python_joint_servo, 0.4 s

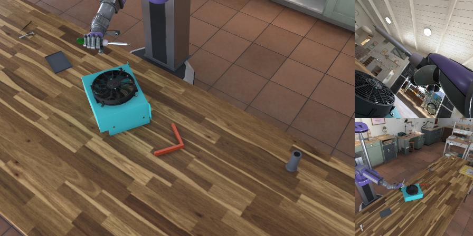R joints -17 74 21 -38 30 36, 691 285 255, 72 50 -48, 38 28 88, 0, tips 35 64 102, 19 32 74, 5 29 74, -9 26 68, -20 28 64. Torso joints 650. Base. Camera 1497 1298 1344, -52 -37 -77, -59 81 0
arm.servo_j([-0.293, 1.296, 0.021, -0.669, 0.528, 0.636])
arm.gripper.move(0.000)
arm.move_thumb(0.035, 0.064, 0.102)
arm.move_index(0.019, 0.032, 0.074)
arm.move_middle(0.005, 0.029, 0.074)
arm.move_ring(-0.009, 0.026, 0.068)
arm.move_little(-0.020, 0.028, 0.064)
torso.move(0.650)
base.move(0.000, 0.000, 0.000)

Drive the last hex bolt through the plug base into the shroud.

arm.servo_j([-0.299, 1.320, 0.026, -0.861, 0.630, 0.540])
arm.move_thumb(0.034, 0.065, 0.101)
arm.move_index(0.019, 0.032, 0.073)
arm.move_little(-0.018, 0.029, 0.056)
